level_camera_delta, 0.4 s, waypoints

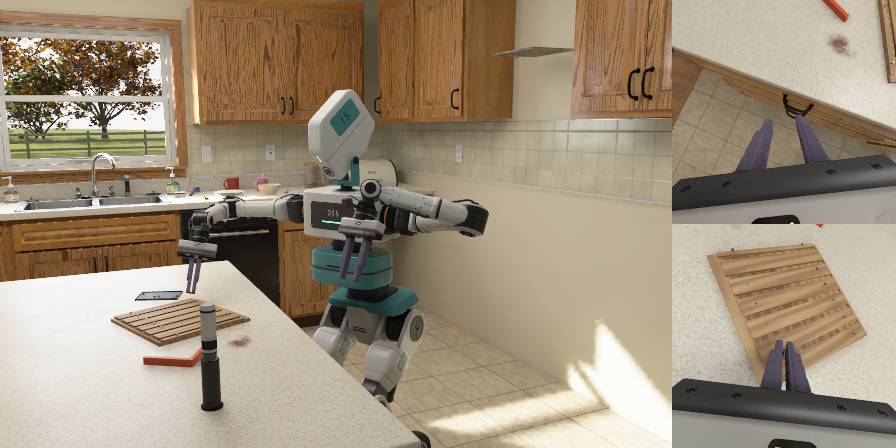R -489 531 1934, -5 80 -59, -96 -20 -19, 6. L 34 423 1663, -26 91 -33, -79 0 61, 40. Base. Camera 594, 0 16 99, 100 1 0

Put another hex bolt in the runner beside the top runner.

R597503442463493470494 L500500500 B500500500
